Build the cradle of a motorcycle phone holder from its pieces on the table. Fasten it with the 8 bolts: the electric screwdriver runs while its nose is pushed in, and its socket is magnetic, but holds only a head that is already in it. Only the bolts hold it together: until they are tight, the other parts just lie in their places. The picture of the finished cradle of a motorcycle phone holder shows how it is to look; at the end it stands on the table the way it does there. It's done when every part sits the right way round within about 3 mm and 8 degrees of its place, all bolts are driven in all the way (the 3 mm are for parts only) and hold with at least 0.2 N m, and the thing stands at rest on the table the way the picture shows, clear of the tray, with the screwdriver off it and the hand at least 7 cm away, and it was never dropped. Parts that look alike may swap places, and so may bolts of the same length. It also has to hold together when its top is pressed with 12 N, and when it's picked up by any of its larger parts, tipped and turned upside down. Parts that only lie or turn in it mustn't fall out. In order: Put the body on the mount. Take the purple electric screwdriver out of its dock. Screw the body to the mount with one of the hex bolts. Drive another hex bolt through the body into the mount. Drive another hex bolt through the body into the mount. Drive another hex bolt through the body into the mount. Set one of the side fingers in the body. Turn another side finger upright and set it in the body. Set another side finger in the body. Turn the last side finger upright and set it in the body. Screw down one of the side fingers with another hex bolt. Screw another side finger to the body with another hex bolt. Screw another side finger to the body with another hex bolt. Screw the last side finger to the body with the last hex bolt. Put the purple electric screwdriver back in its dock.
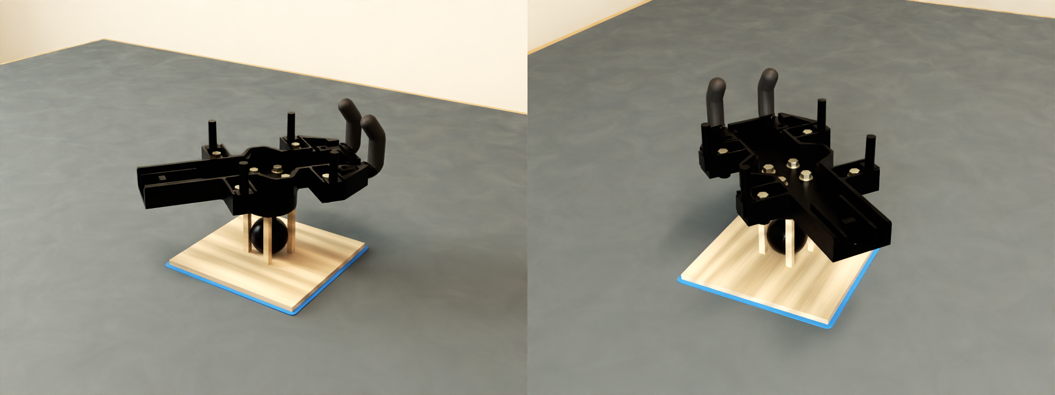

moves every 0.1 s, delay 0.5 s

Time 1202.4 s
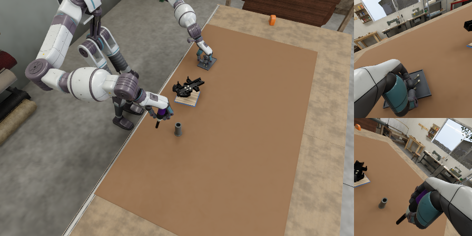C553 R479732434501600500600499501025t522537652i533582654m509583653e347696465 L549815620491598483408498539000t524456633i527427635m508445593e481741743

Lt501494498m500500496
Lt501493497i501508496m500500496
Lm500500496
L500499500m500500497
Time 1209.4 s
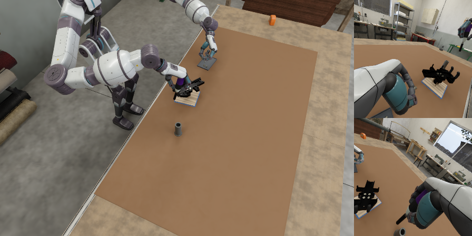C553 R502731483503600502600497502025t522537652i533582654m509583653e365706466 L543781592443567453436499576000t524450632i528432635m509445579e492739731

R524493547 L499483492484501523500
R524494546501499499500 L499485497487501519500
R523495546 L499490499490501513500
R523494547 L500494500494501508500
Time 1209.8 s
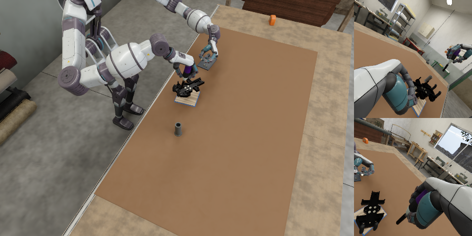C553 R510729500504600503600496503025t522537652i533582654m509583653e378710469 L540774580426535442438497578000t524450632i528432635m509445579e490752716

R522493548500500498500e539502516 L499497500497500504500
R522493549 L500499501499500502500
R522493548
R523493548501499499500
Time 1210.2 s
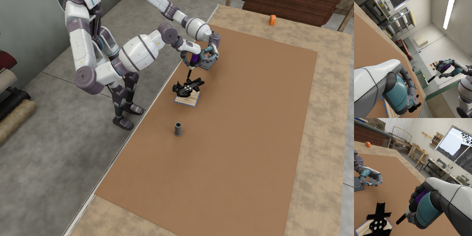C553 R521727522505600503600495503025t522537652i533582654m509583653e395714474 L539764575420492440441496580000t524450632i528433634m509445579e485761706

R523495547
R521496546
R518498541501500498500e530500522
R514502533
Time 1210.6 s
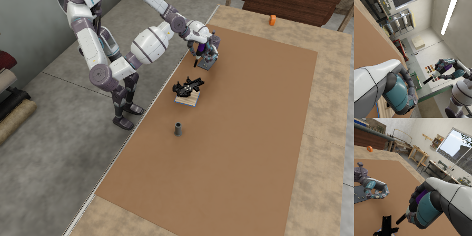C553 R530725541506600504600493504025t522537652i533582654m509583653e411716481 L539762575421482442441496581000t524450632i528433634m509445579e483763703

R509508523
R506510514
R503510505
R501506501500499499500
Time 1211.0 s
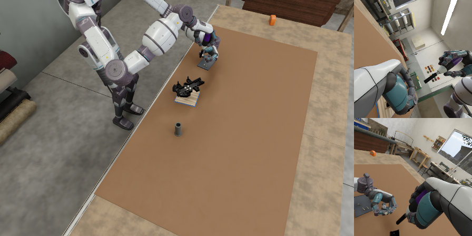C553 R540723561507600505600493504025t522537652i533582654m509583653e428717491 L539762575421482442441496581000t524450632i528433634m509445579e483763703

R499502500
hold
hold
R500499500
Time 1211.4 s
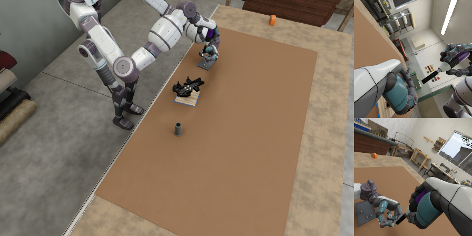C553 R544725572508600505600492504025t522537652i533582654m509583653e434718497 L539762575421482442441496581000t524450632i528433634m509445579e483763703

hold
hold
hold
hold
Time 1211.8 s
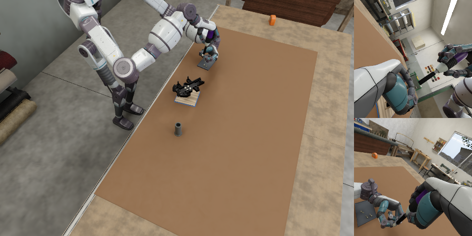C553 R545727572509599505599491505025t522537652i533582654m509583653e434720497 L539762575421482442441496581000t524450632i528433634m509445579e483763703

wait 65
R500499500500501500500
R499499500500504500500
R499499500500508500500
R498500500500512500500
R497500500500514500500
R497500499500516500500
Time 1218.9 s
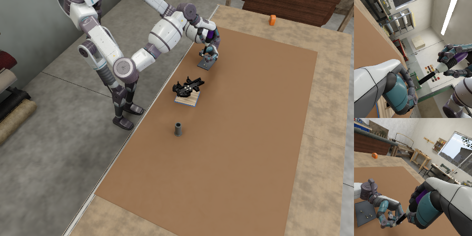C553 R545727572509599505599491505025t522537652i533582654m509583653e433720497 L539762575421482442441496581000t524450632i528433634m509445579e483763703

R497500498499517500500
R497501498499517500500e508499507
R498501500499515500500
R498500500499512500500
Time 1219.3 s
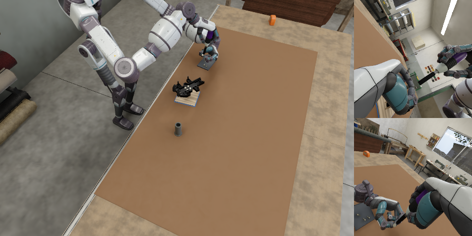C553 R544728572509599505599491492025t522537652i533582654m509583653e434720498 L539762575421482442441496581000t524450632i528433634m509445579e483763703

R498499500499509500500
R499499500500505500500
R500498500500502500500
R500499500
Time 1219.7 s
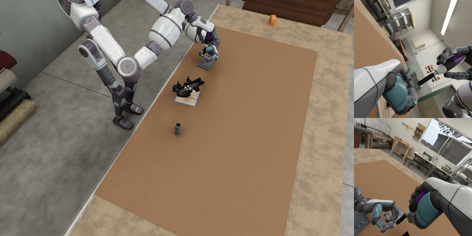C553 R543728571510599503595491469025t522537652i533582654m509583653e437721501 L539762575421482442441496581000t524450632i528433634m509445579e483763703

hold
hold
hold
hold
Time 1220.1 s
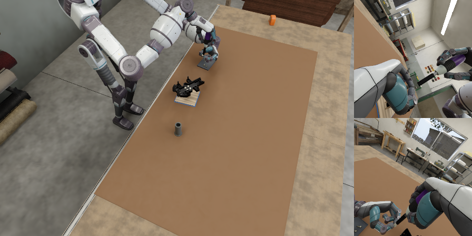C553 R543729571510599501591491459025t522537652i533582654m509583653e439722503 L539762575421482442441496581000t524450632i528433634m509445579e483763703

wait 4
R499499500
R495501502500499497500
R491502504501499495500
R492503503501499496500
R496502501
hold
R501501501 L500500500
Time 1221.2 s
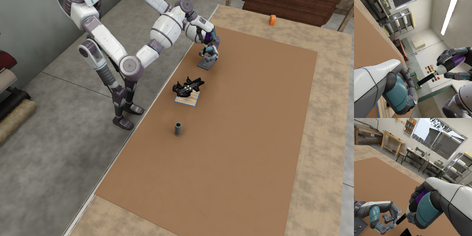C553 R543729571510599501591491459025t522537652i533582654m509583653e439722504 L539762575421482442441496581000t524450632i528433634m509445579e483763703

R501501500500501500500
R500500501500502500500
R498500502499503500500
R497500505497504499500
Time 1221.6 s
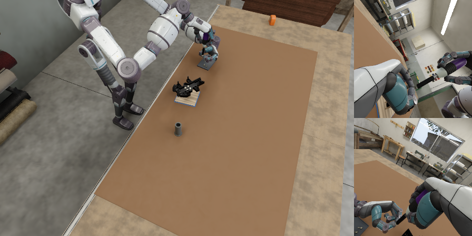C553 R540730572515599502591487460025t522537652i533582654m509583653e436724502 L539762575421482442441496581000t524450632i528433634m509445579e483763703

R496500508494506498500
R494500511492507496500
R494500512490507495500e513495510
R494501511490507495500
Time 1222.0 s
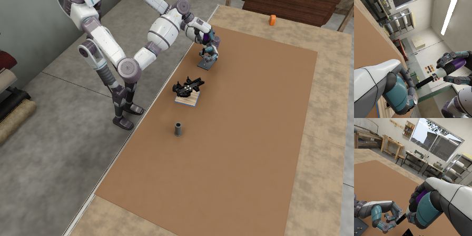C553 R541730572515599502590487459025t522537652i533582654m509583653e436725503 L539762575421482442441496581000t524450632i528433634m509445579e483763703

R496500507494505497500
Lt502493496
hold
hold
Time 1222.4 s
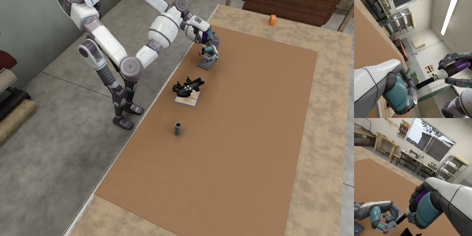C553 R539730574518598494586481453025t522537652i533582654m509583653e439724505 L539762575421482442441496581000t524450632i528433634m509445579e483763703

hold
hold
Lt501494497i501506497
L500501500t500498499i500502499
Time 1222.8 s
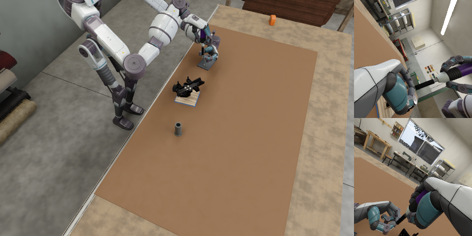C553 R538731577522596484582473449025t522537652i533582653m509583653e443724508 L539762575421482442441497581000t524450632i528433635m509445579e483763703

Lt500501500i500499500
hold
Lt500501500i500499500
Lt500502500i500499500
Lt500503500i500498500
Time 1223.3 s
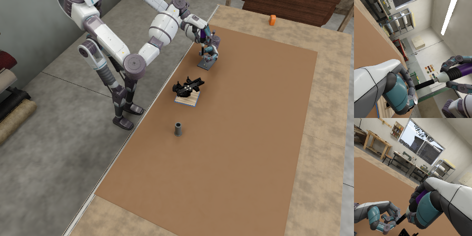C553 R538731577522596484582473449025t522537652i533582653m509583653e443723508 L539762575421482442441496581000t525451632i528433635m509445579e483763703

Lt500502500i500498500m500500501
Lm500501506
L500501500t500504501i499496501m500500507
L499502500m500500507
L499506500m500500507
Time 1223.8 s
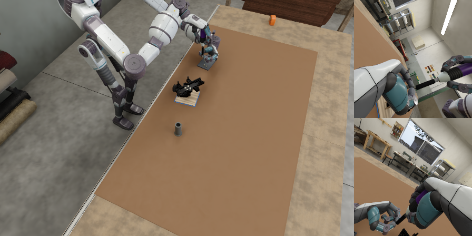C553 R538731576522596484582473449025t522537652i533582653m509583653e443723508 L539762575421482442441496581000t525452632i528431635m509445579e483763703

L500509500i500498500m500501506
L500511500i500499500m500500503
L499511500m500500502
L499508500
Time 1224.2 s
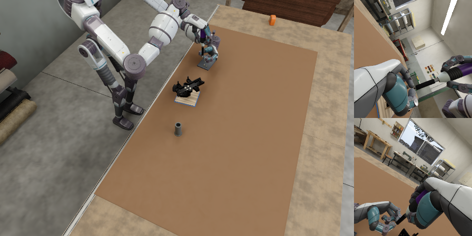C553 R538731576522596484582473449025t522537652i533582653m509583653e443723508 L539762575421482442441496581000t525455633i527429635m509445584e483763703

hold
hold
hold
hold
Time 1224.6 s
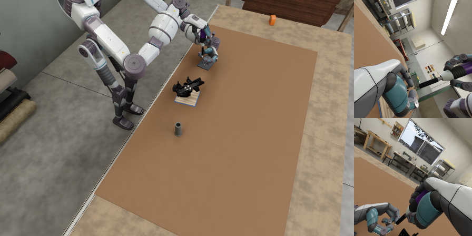C553 R538731576522596484582473449025t522537652i533582653m509583653e443723508 L539766575421482442441496581002t525458633i527425635m509446591e482764702

hold
hold
hold
hold
hold
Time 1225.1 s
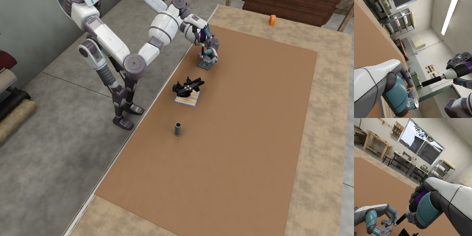C553 R538731576522596484582473449025t522537652i533582653m509583653e443723508 L539768575421482442441496581002t525458633i527425635m509446592e482764701

hold
hold
hold
hold
hold
hold
Rt501522493
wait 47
Rt502523493
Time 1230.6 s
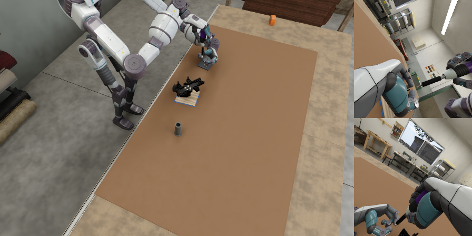C553 R538731576522596484582473449025t522537652i533582653m509583653e443723508 L539768575421482442441496581002t525458633i527425635m509446592e482764701

hold
hold
Rt502523492
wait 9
L500501500
R499497499499499500500 L500505500
R498495496499498501500 L500509501e501499500
R495495488499497502500 L501512503502500497500
R492497479499496503500 L502513507506499493500
R487501468498495504500e475494472 L502510512510498488500
R483505459498494504500 L503504517513498484500
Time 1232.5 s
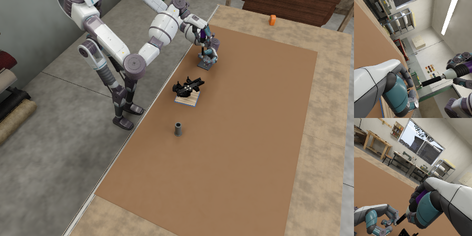C553 R538731576522596484582473449025t522537652i533582654m509583653e443723508 L539768575421482442441496581002t525458633i527425635m509446592e482764701

R480507454498494504500 L504496521516497480500
R480509451498494505500e456494464 L504491523518497477500
R481510451498494505500 L504489525519497475500
R481512452498494504500 L504489525520497475500
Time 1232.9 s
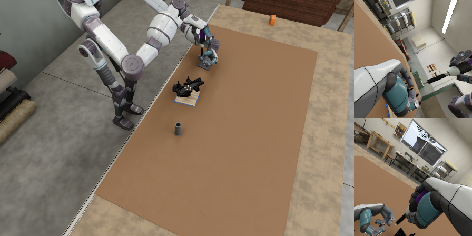C553 R536730572520596483584474453025t522537652i533582654m509583653e440722504 L540773576420488441441496581002t525458633i527425635m509446592e483763703

R480514454498494504500e453493472 L504490525520497476500
R480513456498494504500 L504490524520497476500
R482515464499495503500 L504491524519496476500
R486519473499496503500 L503495525519495478500
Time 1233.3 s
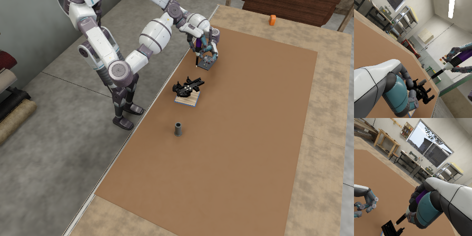C553 R529733554515597481590478461025t522537652i533582654m509583653e424720490 L541774584424521439437495577002t525458633i527425635m509446592e487754718

R492522483 L503502528519492481500
R497524491e487504497 L504509531518488485500
R499525498 L506517534516483490500
R500521500500500500500 L508523536515480493500
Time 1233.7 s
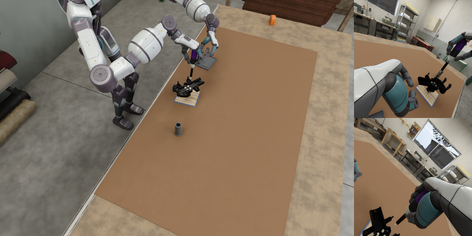C553 R521738534511597479594482470025t522537652i533582654m509583653e405717479 L543772595441562448432496573002t525458633i527425635m509446592e492736735

R500516501 L507528538515477495500
R500510500 L506531537514476495500
L506531534514476496500e493508502
L505532528514476496500
